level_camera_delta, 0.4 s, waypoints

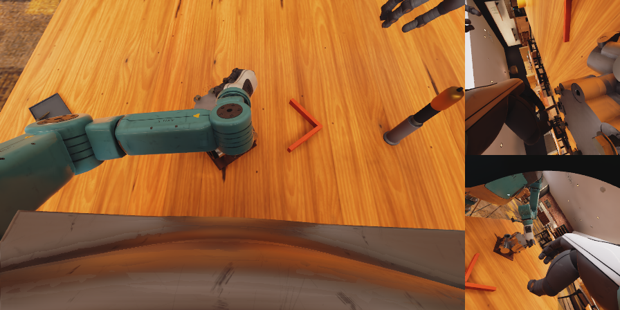R 319 285 400, -39 90 16, -91 -37 -18, 48, tips 15 16 124, 21 78 125, 4 79 125. L -21 423 379, -54 52 66, -75 7 -66, 0, tips 18 -37 106, 19 -54 108, 7 -45 65. Base. Head 3 66. Camera 594, 0 92 40, 100 0 0

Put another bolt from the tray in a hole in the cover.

R500500500500500500501t500500500i500500500m500500500 L500503500500500500500t500497499i501503498m500500500
